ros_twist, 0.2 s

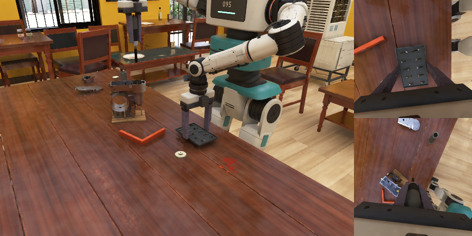R 439 -278 323, 0 0 -100, -98 -18 0, 30. L 414 151 33, -1 -1 -100, -100 -1 1, 96. Base. Camera 1021 870 553, -52 -73 -44, -82 58 1

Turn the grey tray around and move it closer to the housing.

right_twist: {linear: {x: 0.000, y: 0.000, z: 0.000}, angular: {x: 0.00, y: 0.00, z: 0.00}}
right_gripper: {position: 0.000}
left_twist: {linear: {x: 0.000, y: 0.001, z: -0.049}, angular: {x: 0.00, y: 0.00, z: 0.00}}
left_gripper: {position: 0.086}
cmd_vel: {linear: {x: 0.000, y: 0.000}, angular: {z: 0.00}}
